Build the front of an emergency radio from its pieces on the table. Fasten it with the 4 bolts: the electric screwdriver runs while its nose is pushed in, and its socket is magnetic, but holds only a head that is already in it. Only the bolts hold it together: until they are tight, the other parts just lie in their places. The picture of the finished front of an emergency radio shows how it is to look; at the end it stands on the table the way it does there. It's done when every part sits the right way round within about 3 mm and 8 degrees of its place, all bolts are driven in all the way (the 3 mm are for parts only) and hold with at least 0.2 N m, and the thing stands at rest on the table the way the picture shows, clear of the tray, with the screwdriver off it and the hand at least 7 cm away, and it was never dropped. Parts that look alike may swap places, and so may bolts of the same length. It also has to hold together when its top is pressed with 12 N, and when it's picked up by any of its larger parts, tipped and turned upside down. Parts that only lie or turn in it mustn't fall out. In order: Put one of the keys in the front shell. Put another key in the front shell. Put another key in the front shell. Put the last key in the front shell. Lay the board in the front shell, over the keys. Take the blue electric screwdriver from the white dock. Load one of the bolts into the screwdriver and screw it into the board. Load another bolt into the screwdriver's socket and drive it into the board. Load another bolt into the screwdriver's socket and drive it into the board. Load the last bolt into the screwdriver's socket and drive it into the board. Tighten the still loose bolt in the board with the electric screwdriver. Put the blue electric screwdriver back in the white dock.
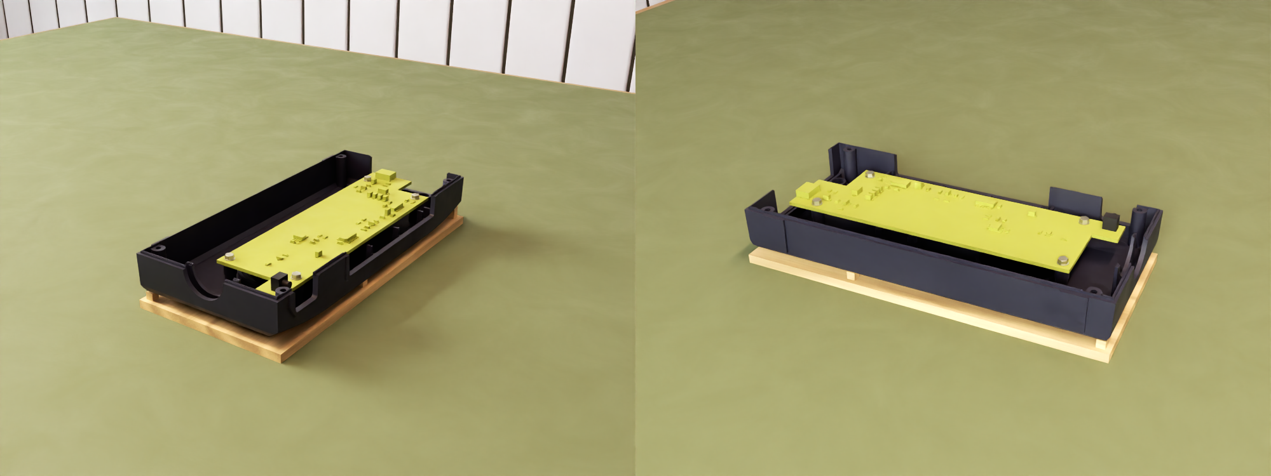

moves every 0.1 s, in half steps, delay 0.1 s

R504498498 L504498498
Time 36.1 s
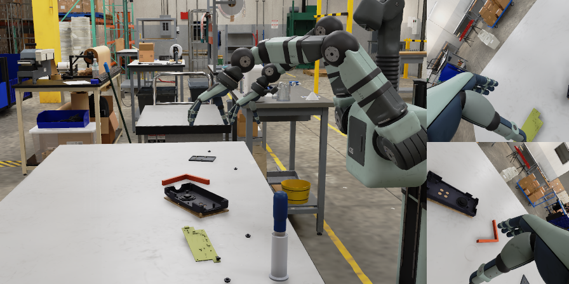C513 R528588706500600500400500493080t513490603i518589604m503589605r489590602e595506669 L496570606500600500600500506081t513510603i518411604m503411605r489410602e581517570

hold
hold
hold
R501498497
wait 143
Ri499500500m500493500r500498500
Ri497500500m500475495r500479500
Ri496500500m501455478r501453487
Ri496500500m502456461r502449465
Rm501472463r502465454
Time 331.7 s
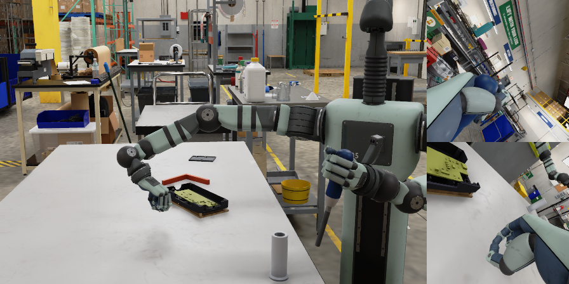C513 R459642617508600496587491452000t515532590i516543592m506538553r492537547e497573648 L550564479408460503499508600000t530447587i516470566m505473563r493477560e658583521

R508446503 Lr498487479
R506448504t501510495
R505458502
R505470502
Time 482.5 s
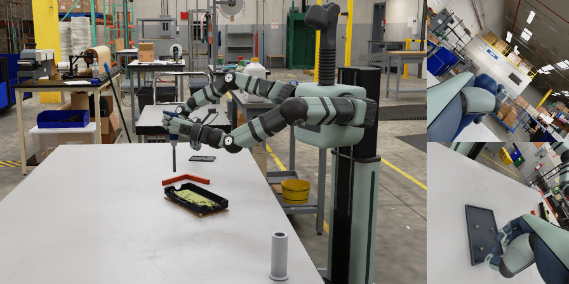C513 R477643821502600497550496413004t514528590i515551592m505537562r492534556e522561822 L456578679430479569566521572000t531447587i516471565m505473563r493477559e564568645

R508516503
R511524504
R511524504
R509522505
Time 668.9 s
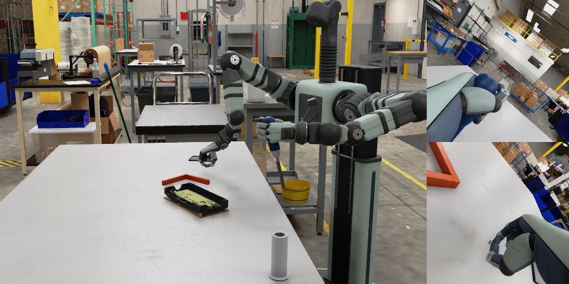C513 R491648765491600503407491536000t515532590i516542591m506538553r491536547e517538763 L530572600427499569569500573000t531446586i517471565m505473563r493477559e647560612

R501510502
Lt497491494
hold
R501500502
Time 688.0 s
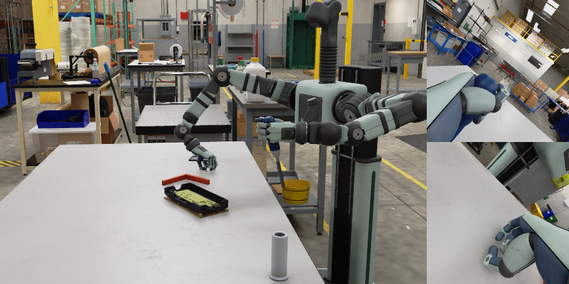C513 R493652767508600497593492465005t515527590i515553591m506536562r492534555e509553783 L530572600427499569569500573000t530446586i516471565m505473563r493477559e647561612

R503498501
R501494502t499497502
R499490498
R497488495t500499500
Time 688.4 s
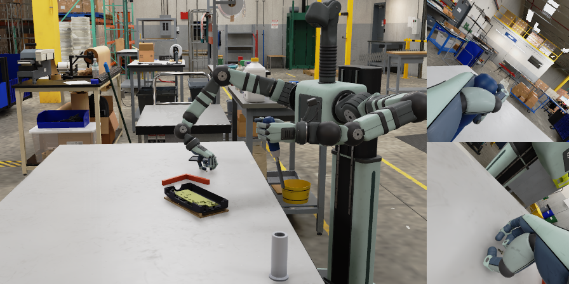C513 R493652767508600497593491465007t514525592i515553591m506536562r492534555e509552783 L530572600427499569569500573000t530446586i516471565m505473563r493477559e647561612

R497488488t500501498
R497496488
R496504491
R497510495
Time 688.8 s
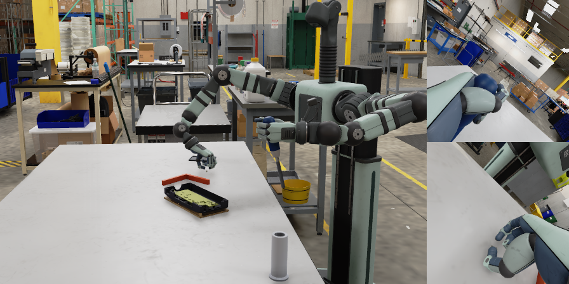C513 R492650764508600497593491465006t514525591i515553591m506536562r492534555e509552783 L530572600427499569569500573000t530446586i516471565m505473563r493477559e647561612

R499510498
R503508501
R504506503
hold
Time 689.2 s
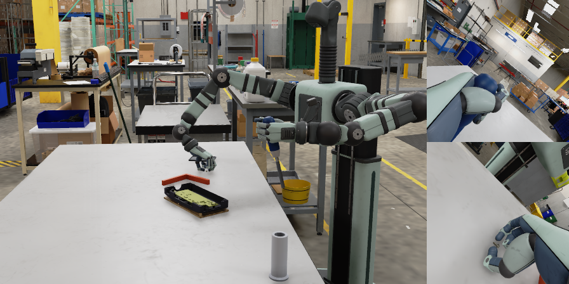C513 R491652764508600497593491465006t514526590i515553591m506536562r492534555e509554782 L530572600427499569569500573000t530446586i516471565m505473563r493477559e647561612

R501502502
Rt500502500i500498500
Rt500504500i500495500
Rt500504501
Ri500495500
Rt500502501i500495500
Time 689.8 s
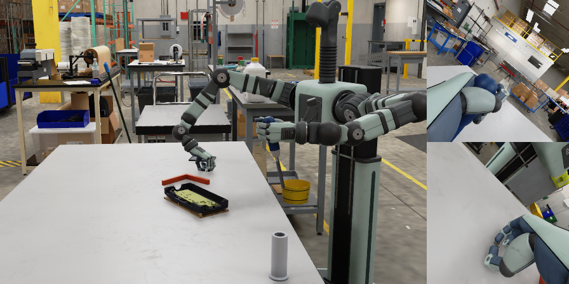C513 R491653764508600497593491465001t514529590i515549592m506536562r492534555e509554782 L530572600427499569569500573000t530446586i516471565m505473563r493477559e647561612

Rt500502500i500495500
Rt500503500i500495499
Rt500503500
Rt500504500i500498500
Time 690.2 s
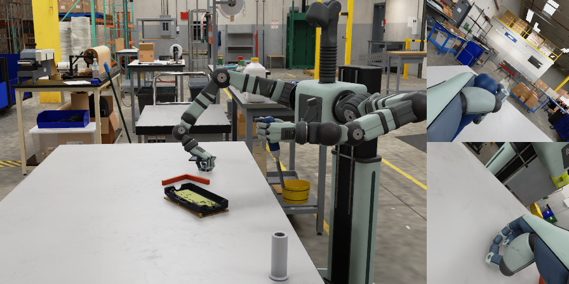C513 R491652764508600497593491465000t514531590i516544592m506536562r492534555e509554782 L530572600427499569569500573000t530446586i516471565m505473563r493477559e647561612

Rt500499500
Rt501502499i501497499m500500499r500500499
Rt501502498i501496497m500500497r500500498
Rt501504498
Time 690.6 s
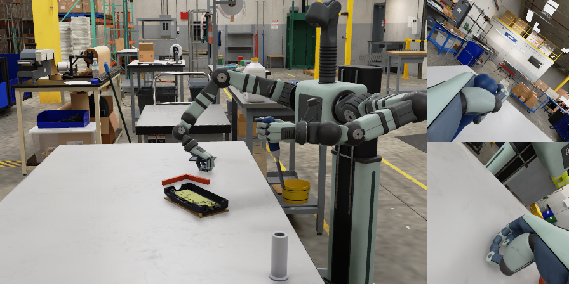C513 R491652764508600497593491465000t514532590i516543592m506536562r492534555e509554782 L530572600427499569569500573000t530446586i516471565m505473563r493477559e647561612

R502498504m500500497r500500498
R502496504i500496498m500500497r500500498
R501492502r500500498
R501488502i501496498m500500497r500500498
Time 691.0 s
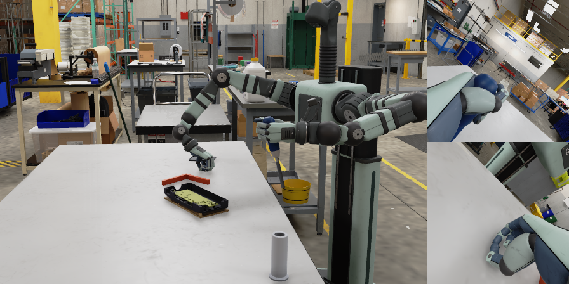C513 R491652764508600497593491465000t514532590i516543591m506536559r492534552e509554782 L530572600427499569569500573000t530446586i516471565m505473563r493477559e647561612

R501486502r500500498
R501488502m500500498r500500498
R503490501m500501498
R503492501r499501498
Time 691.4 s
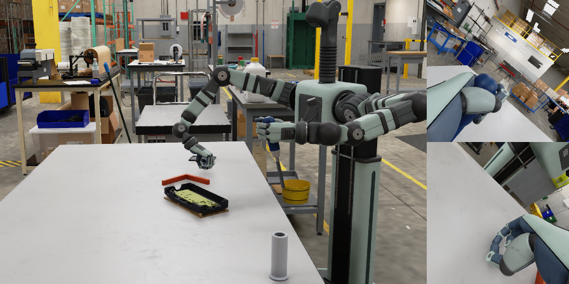C513 R491650764508600497593491465000t515532590i516543591m506536556r492534550e509552782 L530572600427499569569500573000t530446586i516471565m505473563r493477559e647561612

hold
hold
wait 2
Lt497491495
R501498502t501505498i501495497
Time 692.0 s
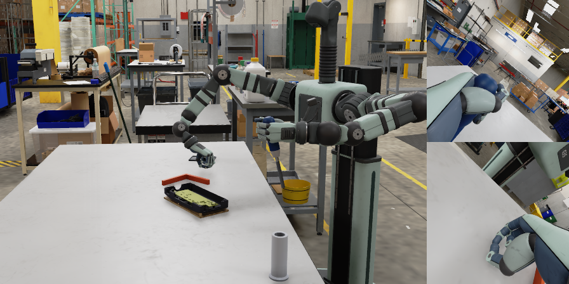C513 R491649764508600497593491465000t515532590i517543591m506537554r491535548e510551782 L530572600427499569569500573000t530446586i516471565m505473563r493477559e647561612

R501496502t501509496i501491495 Li501493478
R501492502t501510495i501490493m500500499
R502486504r500501499
R502486504t501511494
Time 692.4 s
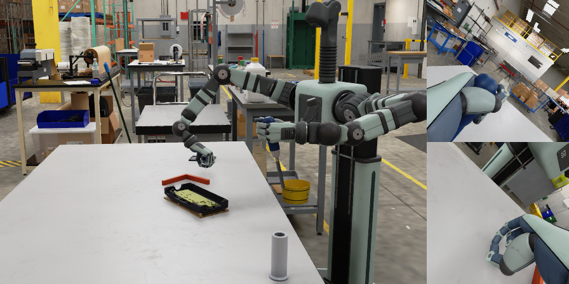C513 R491648763508600497593491465000t514532590i517542592m506537554r491535548e510551783 L530572600427499569569500573000t530446587i516471565m505473563r493477559e647561612

Rt502511494
hold
R503498501
Lt498490493
Rm500501499
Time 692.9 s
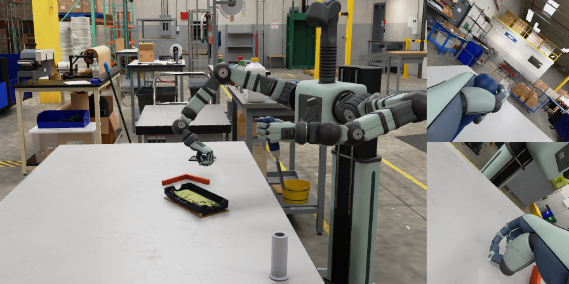C513 R491646764508600497593491465000t514532590i517542592m506537553r491536547e510549783 L530572600427499569569500573000t530446587i516471565m505473563r493477559e647561612

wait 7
Lt498491494
L500496504
L496494511
R499498503 L491490518500500500500
R500496504 L481488529501500502500
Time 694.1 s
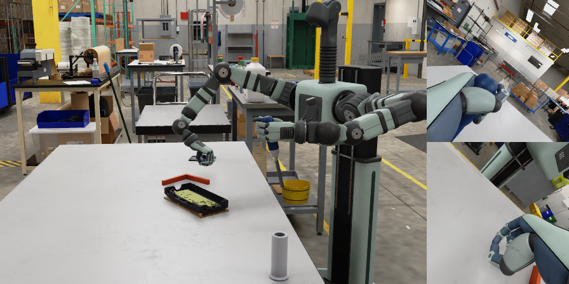C513 R491646763508600497593491465000t514532590i517542592m506538552r491536547e510549783 L529571601427499569569500573000t531446586i517471565m505473563r493477559e646560612

R502494504 L472484538502498504500
R501488502 L465480546502498504500
R502484499498500501500 L460478551503498505500
R500478491495504503500 L457478557503498505500
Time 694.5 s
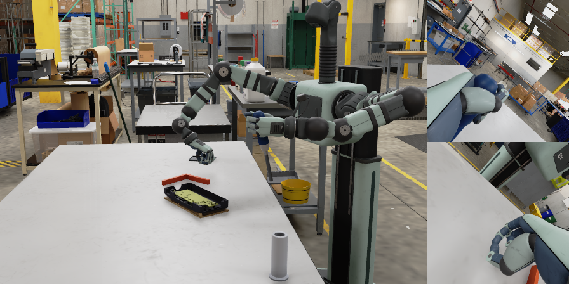C513 R491645764508600497593491465000t514532590i517542592m506538552r491536547e511548783 L522568609427496568568501573000t531446586i517471565m505473563r493477559e642556612

R497472484491506504500 L454480560503498505500
R493466472484510508500e510482533 L453478563503498505500
R490466465480514510500 L455480562504496507500
R488464461477516511500 L453480563504496507500
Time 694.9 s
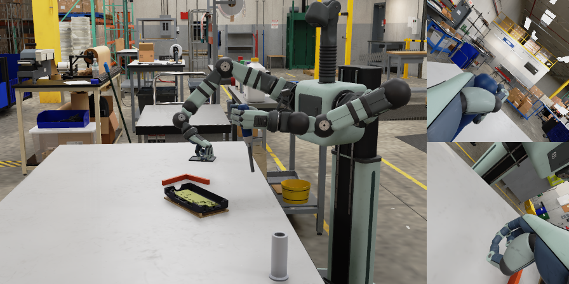C513 R489639758503599488592492461000t514532590i517542592m506538552r491536547e513544787 L512564622426490567567502574000t531446586i517471565m505473563r493477559e631551612

R486466458476516514500 L450484562503498505500
R488466457476516514500 L448486563503498505500
R489468459478516513500 L449486560504498507500
R489470459478516515500 L449486560504498507500
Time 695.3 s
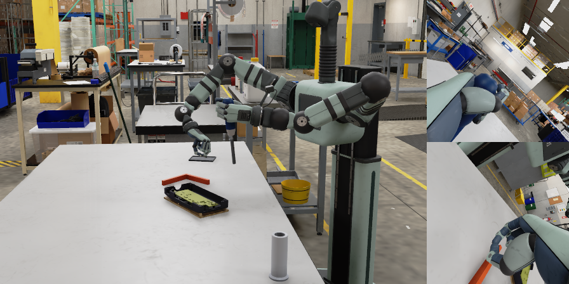C513 R486631749491595471587493451000t514532590i517542592m506538552r491536547e516541795 L500561635426485565566503575000t531446586i517471565m505473562r493477559e617547614

R488474457477516516500 L449486560503496505500
R488474457477516518500i502490492 L451488559503496505500
R488472457479516517500 L451490559504498507500
R488474457479516517500 L451490559504498507500
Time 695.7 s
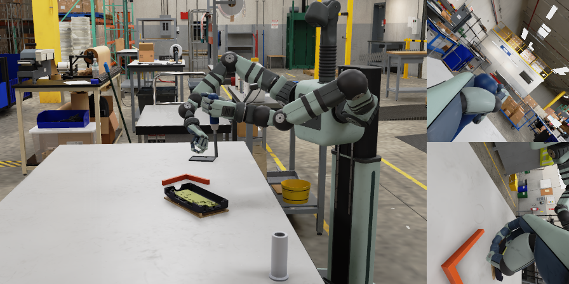C513 R482626739476588458581495442000t514532590i516542592m506538552r491536547e518539800 L489559648426479563564505577000t531446586i517471565m505473562r493477559e602545619

R490474456479516517500 L452490561503498505500
R490474456480514519500 L454488560501498506500
R489476454481514520500 L454488560502496508500t497491494
R486478453481516520500 L454490560504496507500
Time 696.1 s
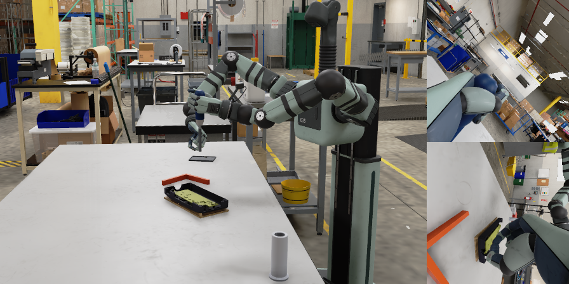C513 R478620729460577450575496434000t514532590i516542592m506538552r491536547e519538802 L478557661426473562563507578000t531446586i517471564m505473562r493477559e588545626

R488478452481516520500 L454490560504498507500
R490478456482516522500 L453492559504498507500
R491480455482514522500e491512495 L451494559503498505500
R491482453484514521500 L453496559503498505500
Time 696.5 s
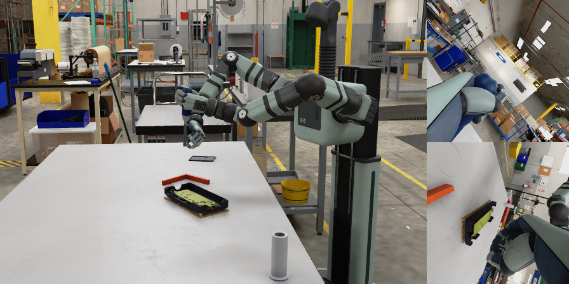C513 R475615719443562446567498426000t514532590i516542592m506538552r491536547e519539801 L467555674427467560561508579000t530446586i517471564m505473562r493477559e575548636

R490482452484514521500 L453498559504498507500
R492482451485514523500 L454502556504498507500
R490484452485516523500 L457504552503498505500
R491486455486514522500 L464508544502498504500
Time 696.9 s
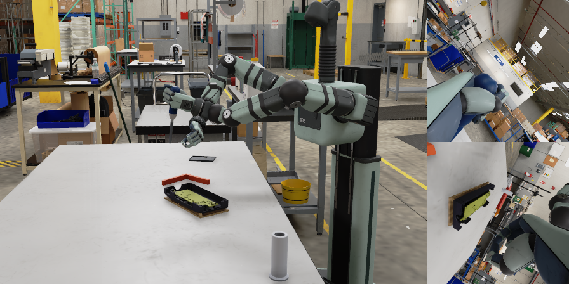C513 R471611708428545447559499419000t514532590i516542592m506538552r491536547e516541798 L456555687428462558560509580000t530446586i516471564m505473562r493477558e564555649

R493490459488512521500 L473514536502498504500
R493492463489512519500 L481518525502498504500
R496494469492510515500 L487520515
R498494479495506512500 L495520507m501490483
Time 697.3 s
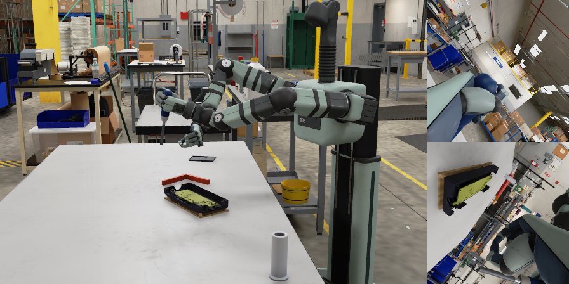C513 R468609700418530451551499414000t514532590i516542592m506538552r491536547e513545792 L449559694428459557559509581000t530446586i516471564m504473562r493477558e558562659

R500496487497504508500 L499518503
R502498495498502505500 L503514501t498491494
Rt503510495 L504508500i500493478
hold
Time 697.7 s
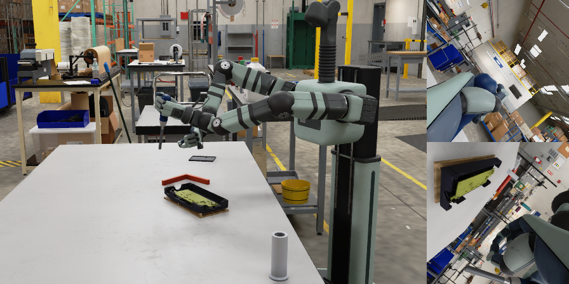C513 R468609698415524452549500413000t514532590i516542592m506538552r491536547e512547789 L448563694428459557559509581000t530446586i516471564m505473562r493477558e557565662

hold
R504498498 Lr499486485
Li501493478
hold
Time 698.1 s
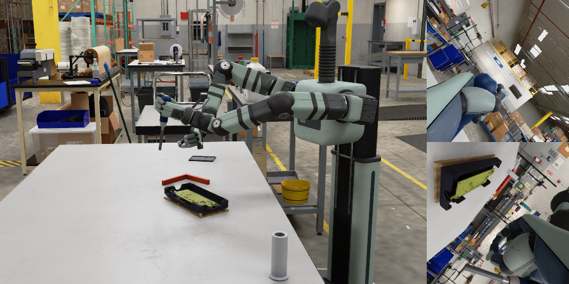C513 R468609698416524452549500413000t515532590i516542592m506538552r491536547e512547789 L448564694428459557558509581000t530446586i516471564m505473562r493477558e557566662

hold
Lr498486485
Lm500490483
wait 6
Rt501511494
hold
hold
hold
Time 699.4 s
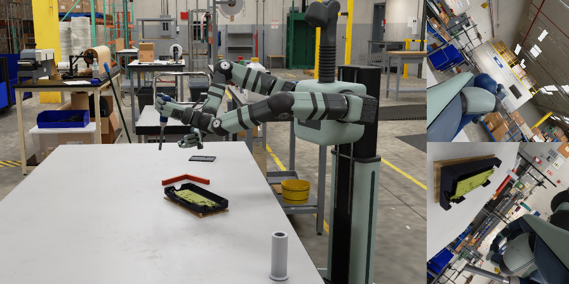C513 R468609698416524452549500413000t515532590i516542592m506538552r491536547e512547789 L448564694428459557558509581000t530446586i516471564m505473562r493477558e557566662

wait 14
Li501493478
hold
hold
hold
hold
hold
Lr499486486
hold
hold
hold
hold
hold
hold
hold
hold
hold
hold
hold
hold
hold
Rt501510495
hold
Lr498486485
hold
R502500499
R502502499
R503508501
R504512500 Lt499491494
R502520499
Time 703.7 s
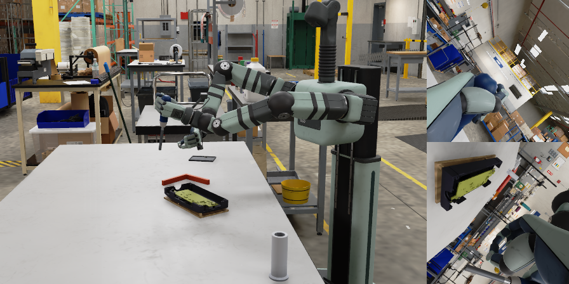C513 R468610698416524452549500413000t515532590i516542592m506538552r491536547e511548789 L448564694428459557558509581000t530446586i516471564m505473562r493477558e557566662

R500526500500498500500
R493526499500494500500
R485522496500492500500
R476514496500488500500
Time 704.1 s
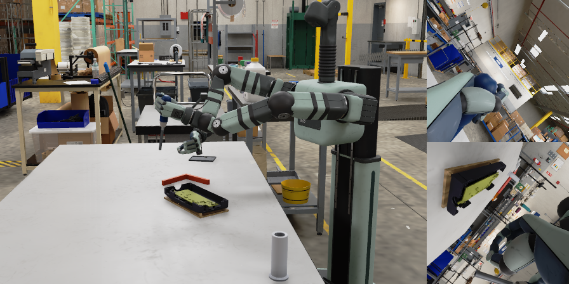C513 R467615698416524451551500414000t515532590i516542592m506538552r491536547e510552787 L448564694428459557558509581000t531446586i516471564m505473562r493477558e557566662

R467504496500482500500
R462500499500480500500 Lt498491495
R459498498500480500500
R460496500500480500500
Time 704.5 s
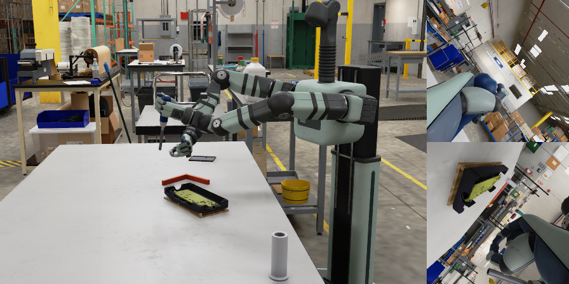C513 R459617697423524441561500421000t515532590i516542592m506538552r491536547e508557785 L448564694428460557558509581000t531446586i516471564m505473562r493477558e557566662

R463494498501482502500t500510494 L504496500501500502500t497491494
R474494497501486502500
R486494498500490500500
R496494500
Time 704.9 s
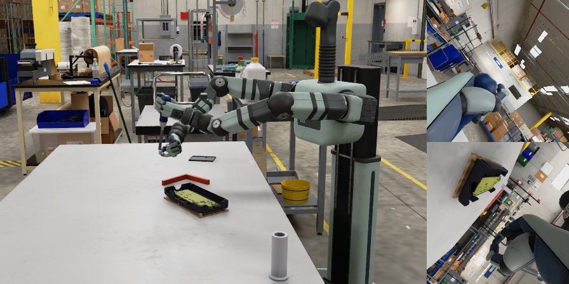C513 R451617696431524432571500429000t515532590i516542592m506538552r491536547e507564782 L448564694428459556558509581000t531446586i516471564m505473562r493477558e557566662

R500494500 Lr499486486
hold
R504496498
hold
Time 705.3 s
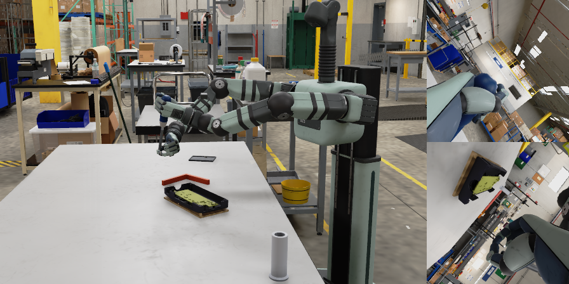C513 R450616696433525430572500431000t515532590i516542592m506538552r491536547e507565782 L449563694429459556558509581000t531446586i516471564m505473562r493477558e557566662

hold
hold
Ri502489492
hold
hold
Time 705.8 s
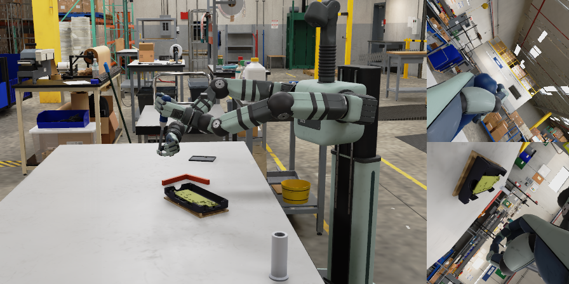C513 R450616696433525430572500431000t515532590i516542592m506538552r491536547e507565781 L448563694429459556558509581000t531446586i516471564m505473562r493477558e557566662

hold
hold
hold
Lm500490483r498486486
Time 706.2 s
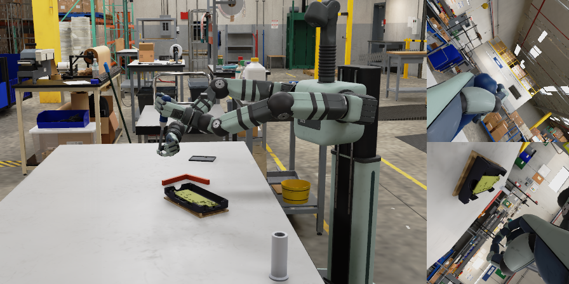C513 R450616696433525430572500431000t514532590i517542592m506538552r491536547e507565781 L448563694429459556558509581000t531446586i516471564m504473562r493477558e557566662

hold
hold
hold
hold
hold
hold
hold
hold
hold
Rt502510495
hold
hold
Lr499486485
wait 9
Lr498486486
hold
hold
hold
hold
hold
hold
hold
hold
Lt497491494
hold
hold
hold
hold
hold
hold
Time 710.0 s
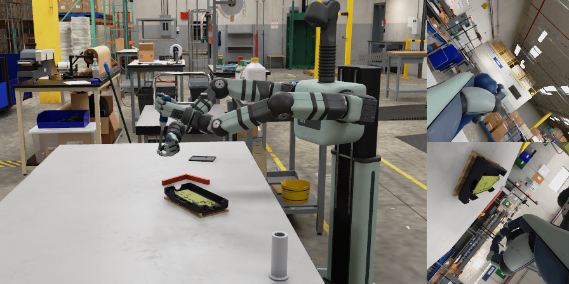C513 R450616696433525430572500431000t514532590i517542592m506538552r491536547e507565781 L448563694429459556558509581000t530446586i516471564m504473562r493477558e557566662

hold
Lr499486485
Lm501490483
R501498497
R500498496
R502496495
R502494495
hold
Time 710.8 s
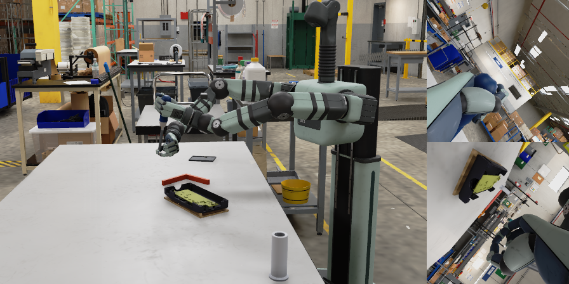C513 R450616695433525430572500431000t514532590i517542592m506538552r491536547e507566781 L448563694429459556558509581000t530446586i516471564m505473562r493477558e557566662

R504498498
hold
Lt498491494
Rt503510495
